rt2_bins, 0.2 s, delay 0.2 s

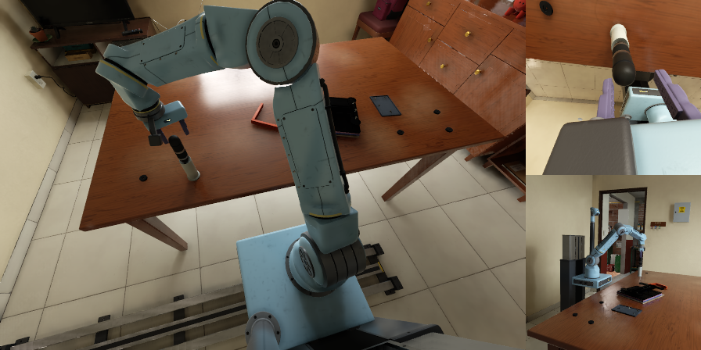R 454 342 218, 0 0 -100, 34 -94 0, 52. Base. Camera 7 168 637, 52 -13 -84, -24 -97 0

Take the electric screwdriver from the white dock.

0 129 128 112 128 128 128 72 128 128 128
